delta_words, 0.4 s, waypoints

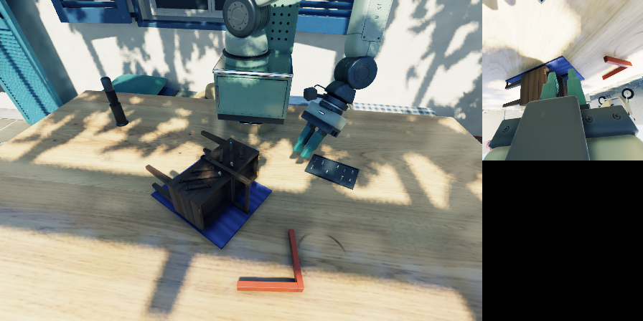R 170 385 480, -46 84 -30, 54 0 -84, 19. Camera 502, 1 66 75, 100 -1 0

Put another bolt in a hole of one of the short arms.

R right 90 down 47 away 28 tipaway 14 ccw 14 tipright 17 open 4
